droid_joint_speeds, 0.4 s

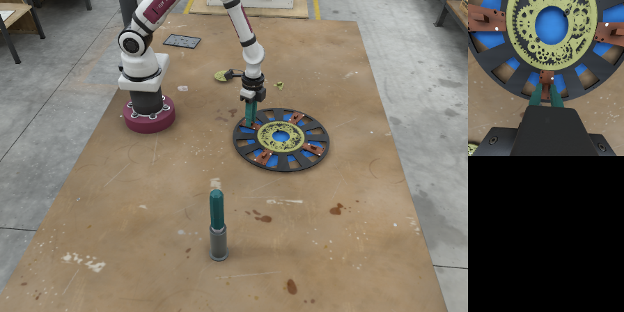R joints 2 37 119 -8 28 19, 344 -13 784, -1 -1 -100, -44 -90 1, 17. Camera 385 -996 1563, -7 72 -69, 100 10 0

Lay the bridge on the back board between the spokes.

[-0.01, -0.06, 0.00, -0.01, 0.07, 0.01, 0.79]
